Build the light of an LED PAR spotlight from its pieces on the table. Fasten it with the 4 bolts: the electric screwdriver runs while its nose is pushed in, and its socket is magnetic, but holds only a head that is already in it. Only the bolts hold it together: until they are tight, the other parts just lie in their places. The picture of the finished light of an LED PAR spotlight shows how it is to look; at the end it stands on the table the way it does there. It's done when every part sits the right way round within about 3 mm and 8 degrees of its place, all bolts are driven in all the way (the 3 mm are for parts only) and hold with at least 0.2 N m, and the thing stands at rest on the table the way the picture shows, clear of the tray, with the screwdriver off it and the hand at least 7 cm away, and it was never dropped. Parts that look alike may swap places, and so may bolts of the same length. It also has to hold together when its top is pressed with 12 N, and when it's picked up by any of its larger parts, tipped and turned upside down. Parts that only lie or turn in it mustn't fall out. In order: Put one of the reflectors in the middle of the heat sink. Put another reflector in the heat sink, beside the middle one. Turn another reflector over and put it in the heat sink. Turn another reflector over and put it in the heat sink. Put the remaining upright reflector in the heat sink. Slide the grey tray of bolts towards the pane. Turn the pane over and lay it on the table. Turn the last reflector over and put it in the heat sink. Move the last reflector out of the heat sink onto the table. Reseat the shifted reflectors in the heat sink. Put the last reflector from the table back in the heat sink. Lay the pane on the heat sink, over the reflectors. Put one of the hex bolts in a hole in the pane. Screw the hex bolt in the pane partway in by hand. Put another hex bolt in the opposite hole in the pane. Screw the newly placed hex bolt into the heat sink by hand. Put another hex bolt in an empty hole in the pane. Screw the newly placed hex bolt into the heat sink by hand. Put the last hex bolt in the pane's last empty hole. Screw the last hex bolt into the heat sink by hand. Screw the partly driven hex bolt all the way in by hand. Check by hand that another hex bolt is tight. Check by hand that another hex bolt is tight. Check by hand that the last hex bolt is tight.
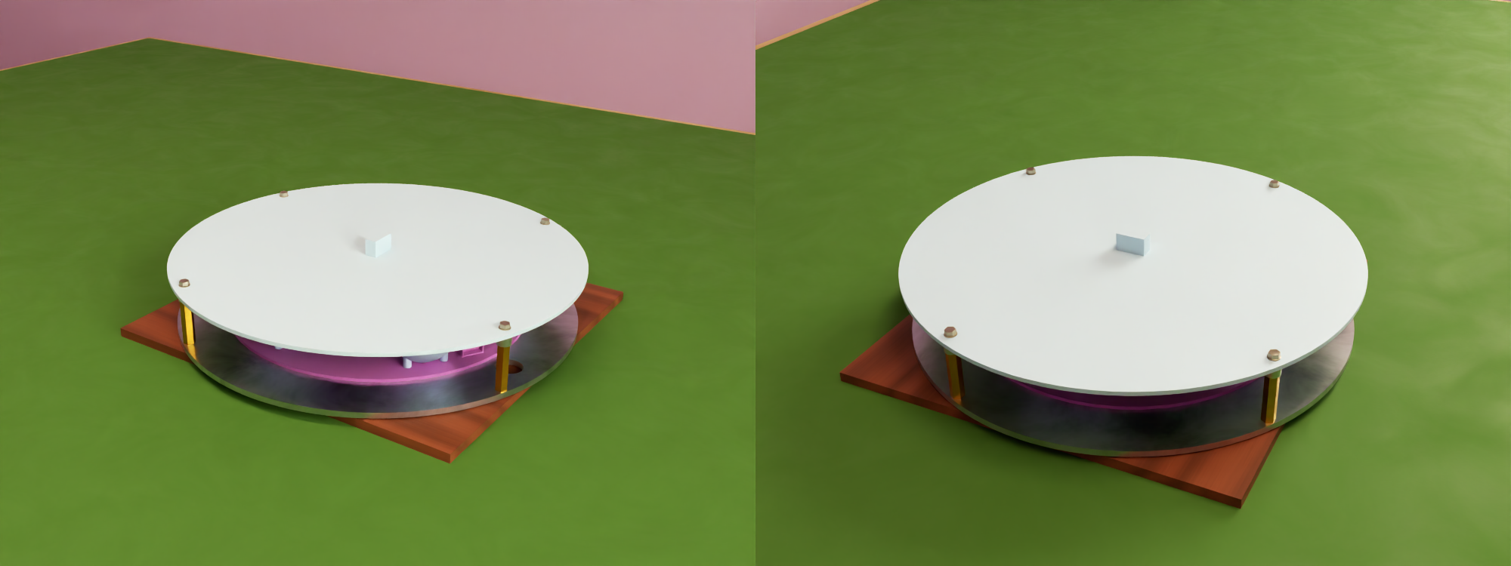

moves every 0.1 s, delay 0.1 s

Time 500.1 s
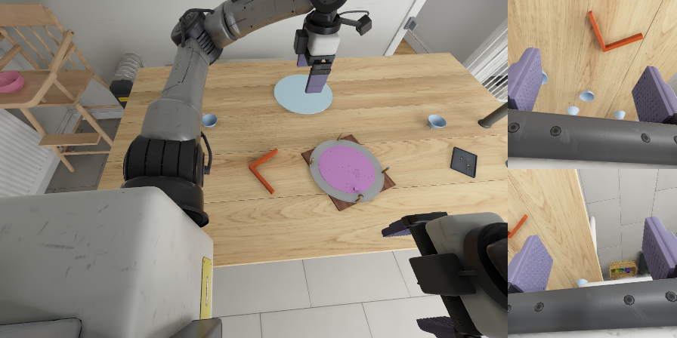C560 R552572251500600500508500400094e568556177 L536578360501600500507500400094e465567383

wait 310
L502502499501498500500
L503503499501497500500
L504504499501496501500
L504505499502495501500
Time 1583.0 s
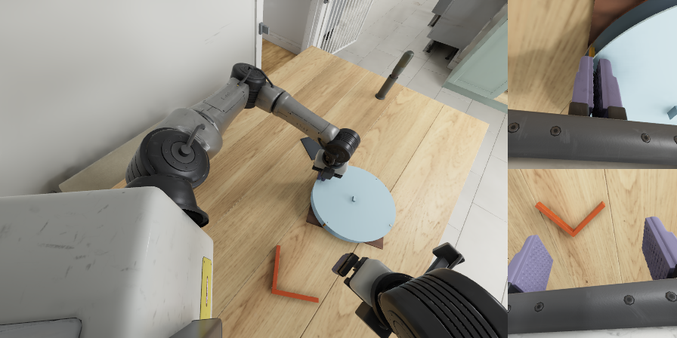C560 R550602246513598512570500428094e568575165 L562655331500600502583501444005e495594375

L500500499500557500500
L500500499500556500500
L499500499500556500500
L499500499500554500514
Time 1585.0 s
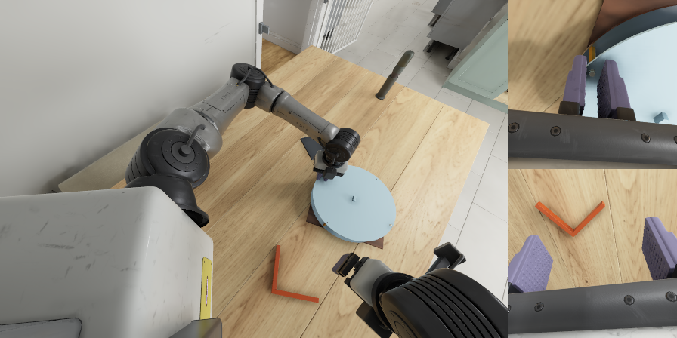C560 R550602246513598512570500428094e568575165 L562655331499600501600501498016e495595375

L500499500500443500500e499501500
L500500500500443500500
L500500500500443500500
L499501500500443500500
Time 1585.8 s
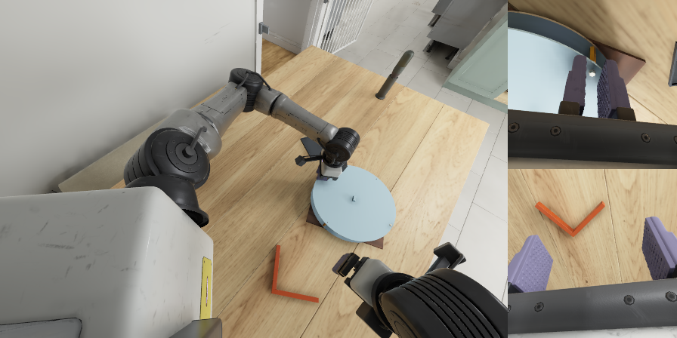C560 R550602246513598512570500428094e568575165 L561655331498600500497500600016e493598374

L500500499500443500500
L500500499500443500500
L500500500500443500500e499502499
L500500500500444500500
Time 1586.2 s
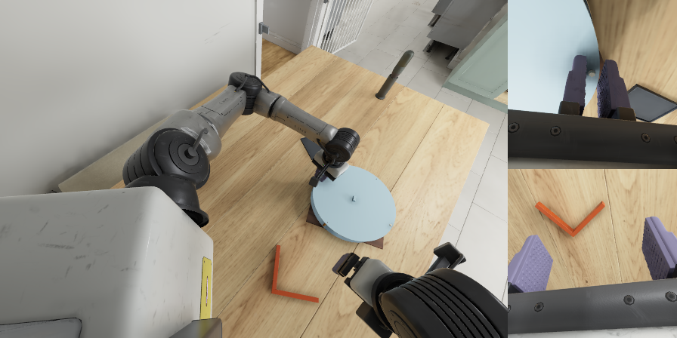C560 R550602246513598512570500428094e568575165 L561655330499600499425500566016e493601373

L500500501500444500500
L500501500500443500500
L500500500500443500500
L500500500500446500500
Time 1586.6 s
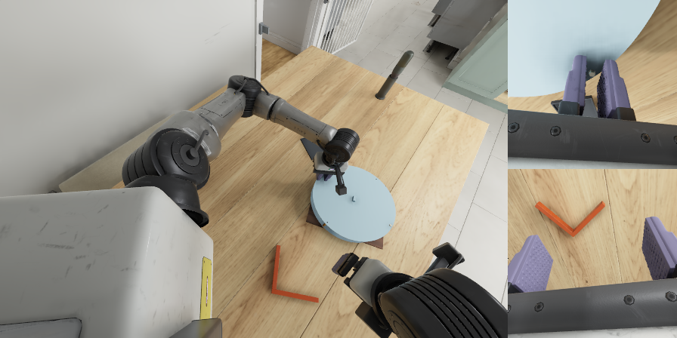C560 R550602246513598512570500428094e568575165 L561655330500600499400500491016e492603373

L500500500500464500500
hold
L500500500500497500500
hold
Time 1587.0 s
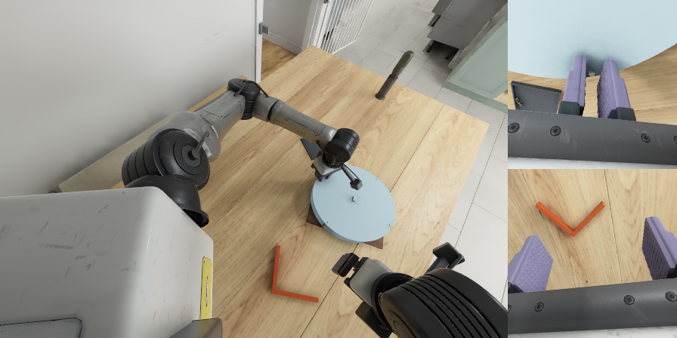C560 R550602246513598512570500428094e568575165 L562655330500600499409500460016e492604372

L500500500
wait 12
L500500500500500500484
hold
hold
hold
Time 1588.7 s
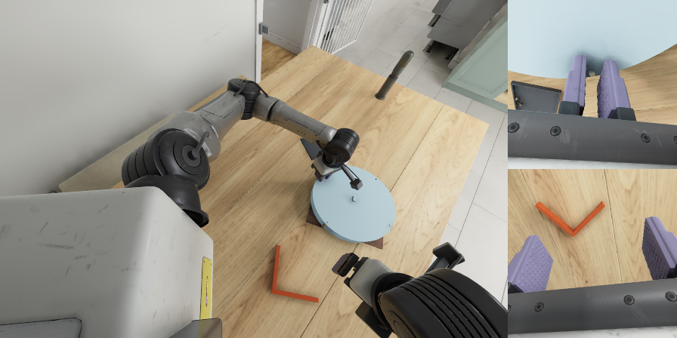C560 R550602246513598512570500428094e568575165 L562655330500600499409500460007e492604372

hold
hold
L500500500500504500500
L500500500500523500500
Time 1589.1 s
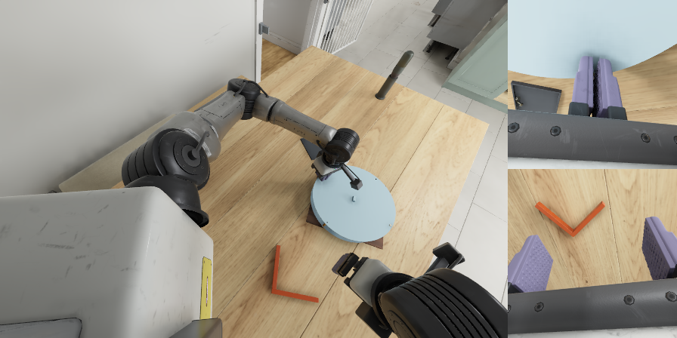C560 R550602246513598512570500428094e568575165 L562655330500600499408500461004e492604372

L500500500500543500500
L500500500500554500500
L500500500500555500500
L500500500500556500500
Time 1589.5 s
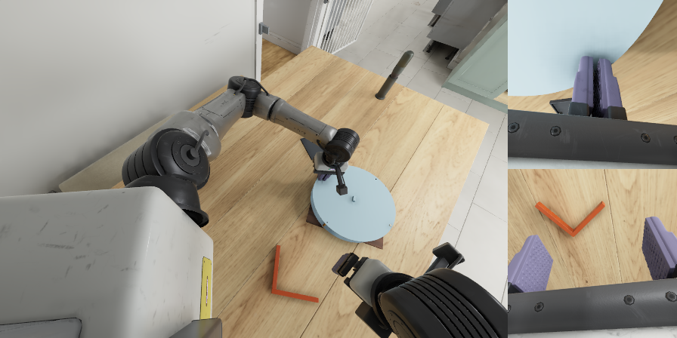C560 R550602246513598512570500428094e568575165 L561655330499600499404500529004e492602373

L500500500500556500500
L500500500500556500500
L500500500500556500500
L500500500500556500500
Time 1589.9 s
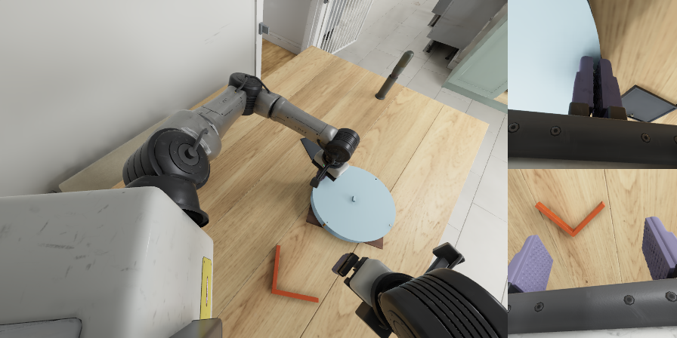C560 R550602246513598512570500428094e568575165 L561655330498600499454500589004e493600373

L500500500500556500500
L500500500500557500500e502492502
L500500500500556500500
L500500500500556500500
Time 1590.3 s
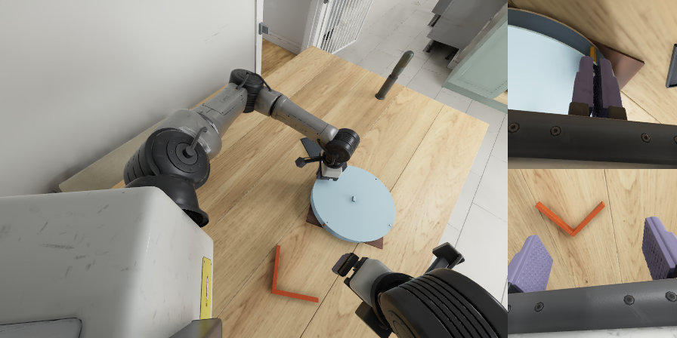C560 R550602246513598512570500428094e568575165 L561656331498600500533500595004e494598374

L500500500500556500500
L500500500500556500500
L500500500500556500500
L500500500500556500500
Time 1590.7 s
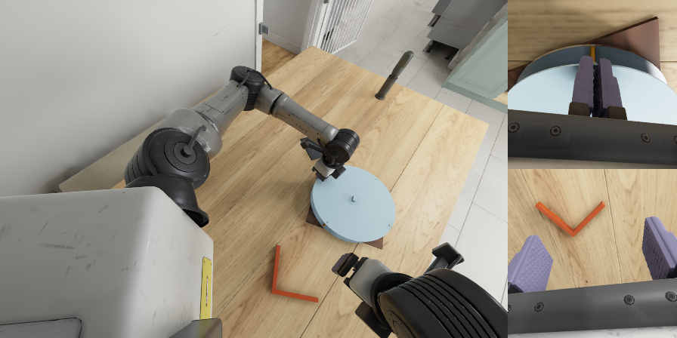C560 R550602246513598512570500428094e568575165 L561656331499600501591501542004e494596374

L500500500500557500500
L500500500500557500500
L500500500500556500500
L500500500500556500500
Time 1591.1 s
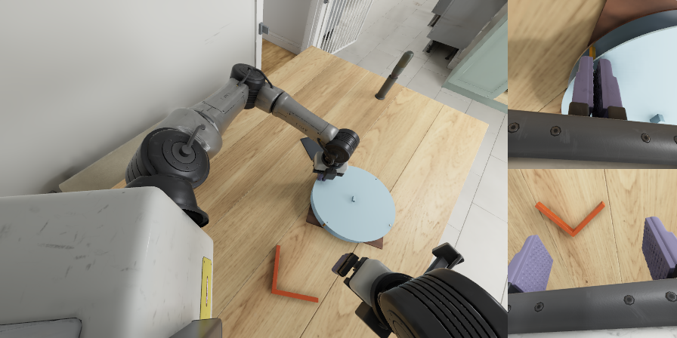C560 R550602246513598512570500428094e568575165 L562656331500600501593501463004e495595375

L500500500500556500500
L501501500500556500500
L501501500500556500500
L500501500500556500500
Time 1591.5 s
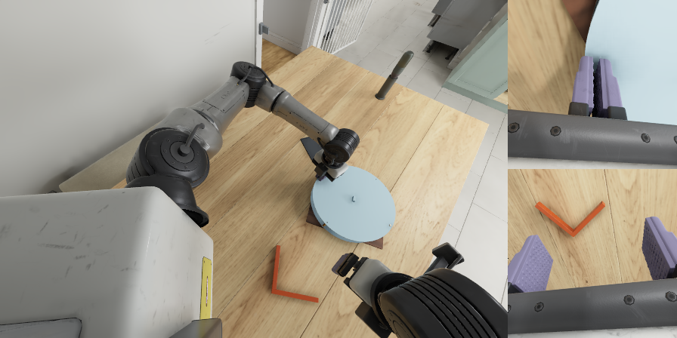C560 R550602246513598512570500428094e568575165 L562656331500600501538500408004e495593375

L500501500500552500515
L500501499500534500511e503495501
hold
hold
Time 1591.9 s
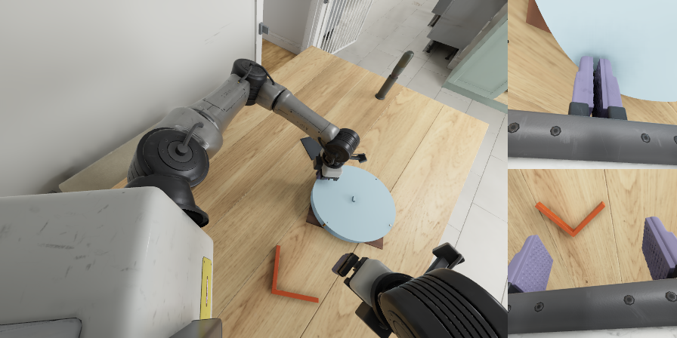C560 R550602246513598512570500428094e568575165 L562655330501600500489500401007e496591375

hold
hold
L500499501500496500500
L500499501500478500500
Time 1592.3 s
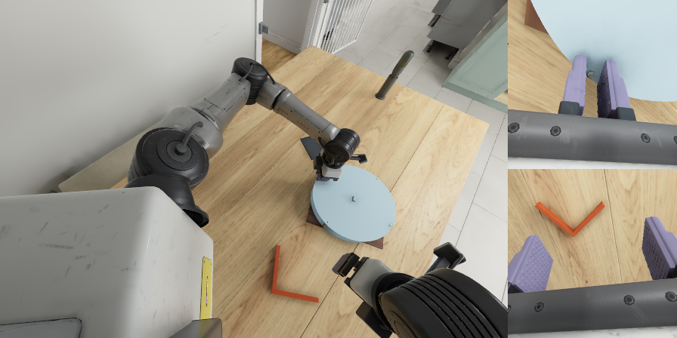C560 R550602246513598512570500428094e568575165 L562655330501600500491500400015e496591375

L500500501500457500500
L500500500500446500500
L500500500500444500500
L500500500500444500500
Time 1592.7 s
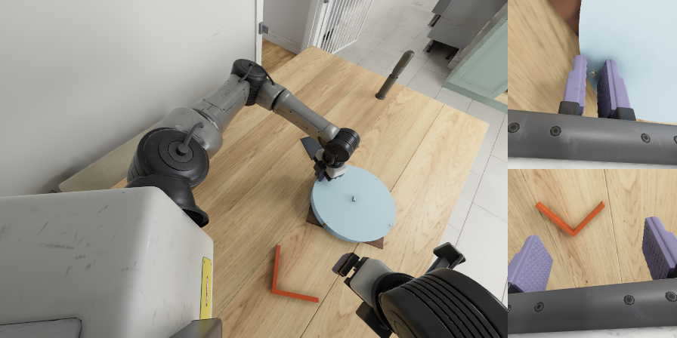C560 R550602246513598512570500428094e568575165 L562655331500600501556500417015e495593375

L500500500500444500500
L500500500500444500500
L500500500500443500500
L500500500500443500500
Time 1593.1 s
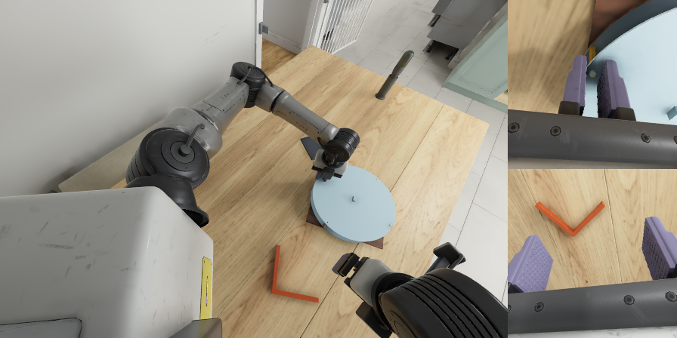C560 R550602246513598512570500428094e568575165 L562655331500600501599501483015e495594375

L500501500500444500500
L500500500500444500500
L500500500500444500500
L500499500500444500500
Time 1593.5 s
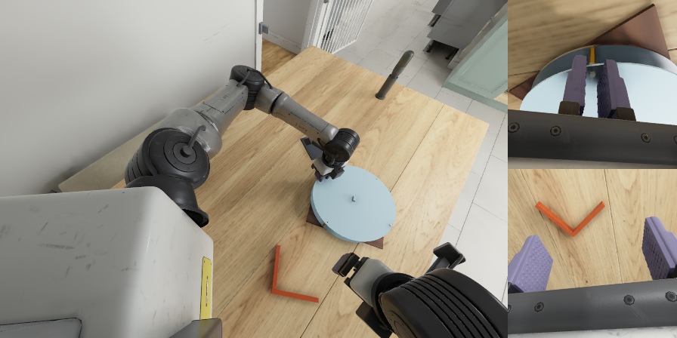C560 R550602246513598512570500428094e568575165 L561655331498600501581501559015e494596374

L500500500500444500500e500501499
L500500500500444500500
L500500500500444500500
L500500500500443500500
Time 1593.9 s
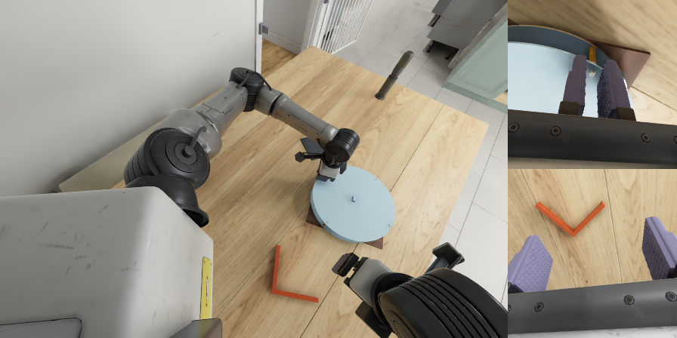C560 R550602246513598512570500428094e568575165 L561656331498600500514500599015e493598374

L500500500500443500500
L500500500500443500500
L500500499500444500500
L500500499500444500500
